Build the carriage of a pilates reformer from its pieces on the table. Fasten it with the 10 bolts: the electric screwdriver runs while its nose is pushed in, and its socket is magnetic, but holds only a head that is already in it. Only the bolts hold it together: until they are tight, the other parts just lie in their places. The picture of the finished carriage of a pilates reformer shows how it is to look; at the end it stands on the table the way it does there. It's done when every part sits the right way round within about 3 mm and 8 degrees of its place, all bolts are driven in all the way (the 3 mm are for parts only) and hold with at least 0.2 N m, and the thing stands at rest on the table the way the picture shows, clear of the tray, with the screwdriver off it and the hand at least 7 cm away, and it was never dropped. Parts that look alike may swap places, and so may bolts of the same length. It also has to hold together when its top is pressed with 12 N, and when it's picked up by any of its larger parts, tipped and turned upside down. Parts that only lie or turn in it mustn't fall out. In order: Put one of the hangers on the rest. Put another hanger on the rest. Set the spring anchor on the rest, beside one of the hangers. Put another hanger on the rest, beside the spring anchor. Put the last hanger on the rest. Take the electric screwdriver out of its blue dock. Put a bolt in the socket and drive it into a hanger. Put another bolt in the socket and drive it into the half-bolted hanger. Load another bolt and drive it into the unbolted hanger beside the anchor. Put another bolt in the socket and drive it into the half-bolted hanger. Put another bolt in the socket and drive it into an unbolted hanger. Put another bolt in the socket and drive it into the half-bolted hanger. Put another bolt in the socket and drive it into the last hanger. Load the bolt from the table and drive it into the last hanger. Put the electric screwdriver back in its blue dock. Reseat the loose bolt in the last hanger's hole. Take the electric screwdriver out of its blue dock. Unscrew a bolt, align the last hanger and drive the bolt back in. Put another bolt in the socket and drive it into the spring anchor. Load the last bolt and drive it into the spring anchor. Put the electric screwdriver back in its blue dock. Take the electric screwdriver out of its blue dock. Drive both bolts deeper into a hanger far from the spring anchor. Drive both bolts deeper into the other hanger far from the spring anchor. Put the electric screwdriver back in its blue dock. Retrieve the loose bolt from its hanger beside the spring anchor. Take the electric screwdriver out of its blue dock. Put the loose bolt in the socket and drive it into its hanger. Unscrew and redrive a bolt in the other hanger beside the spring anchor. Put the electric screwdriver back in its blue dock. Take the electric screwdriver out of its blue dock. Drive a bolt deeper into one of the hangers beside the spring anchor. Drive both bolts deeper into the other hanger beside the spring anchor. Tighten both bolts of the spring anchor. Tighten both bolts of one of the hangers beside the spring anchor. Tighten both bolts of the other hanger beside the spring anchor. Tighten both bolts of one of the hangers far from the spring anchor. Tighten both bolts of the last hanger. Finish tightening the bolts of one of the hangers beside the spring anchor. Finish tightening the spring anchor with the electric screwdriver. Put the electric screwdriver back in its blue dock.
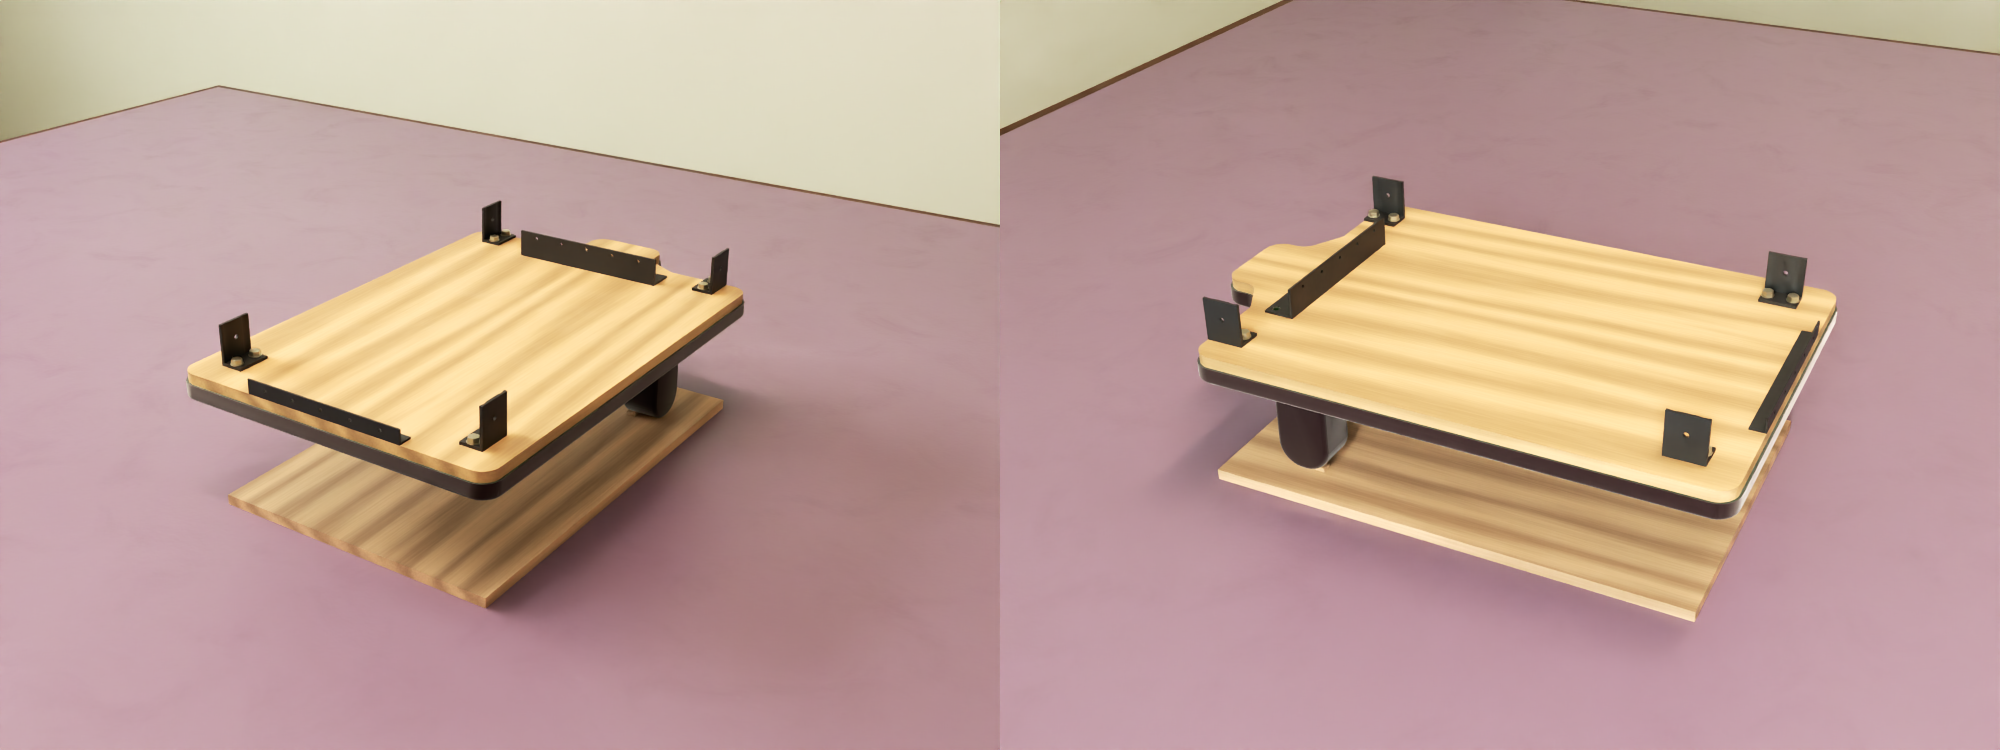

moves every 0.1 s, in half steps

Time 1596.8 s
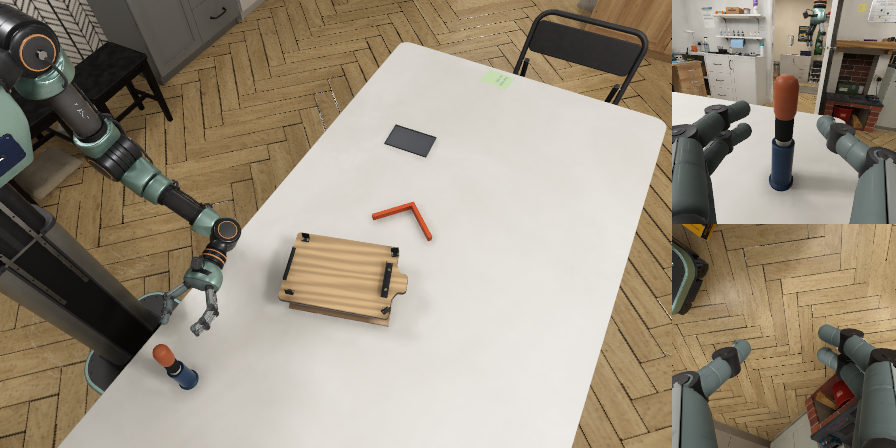C556 R319707186501600495515495401062t500460645i512539647m488539646e269639251 L405729342473501404404500527061t500539646i512462646m488462647e361688430

hold
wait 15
L497500500
L496500495
L494498485
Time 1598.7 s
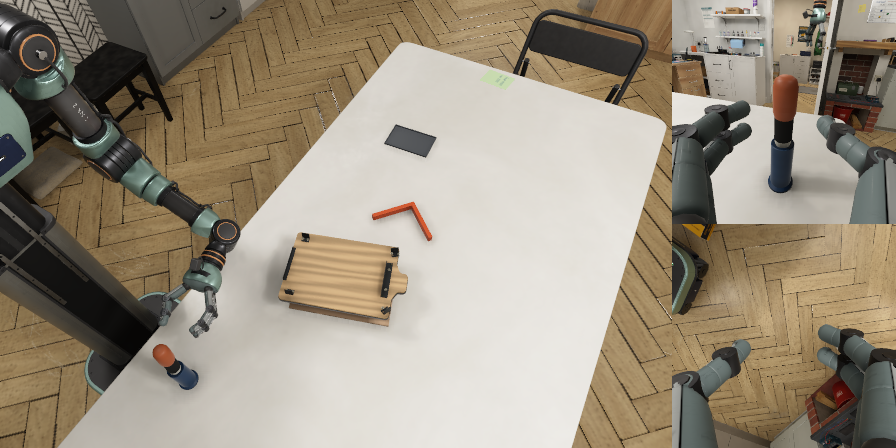C556 R319707186501600495515495401062t500460645i512539647m488539646e269639251 L404730341473501404404500527061t500540646i512462646m488462647e360688429

L489496476
L486498468
L485498463
L485500459498500501500
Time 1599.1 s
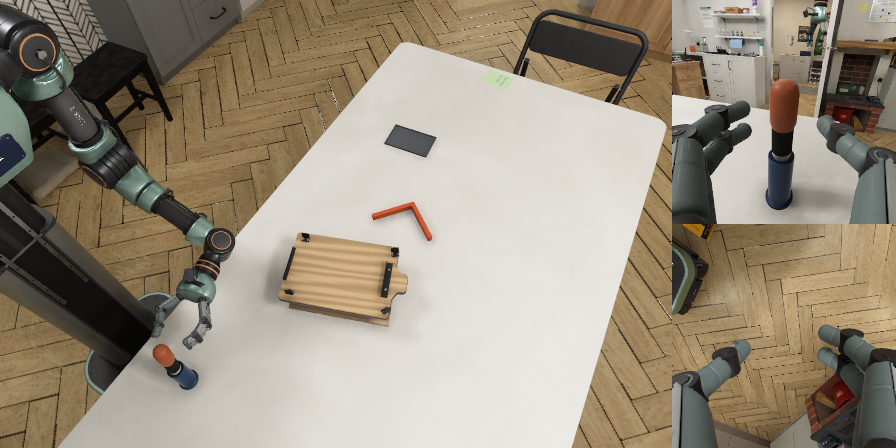C556 R319707186501600495515495401062t500460645i512539647m488539646e269639251 L401729333473501404404500527061t500540646i512462646m488462647e359689424

L485498459
L487498462
L489498468
L492498479
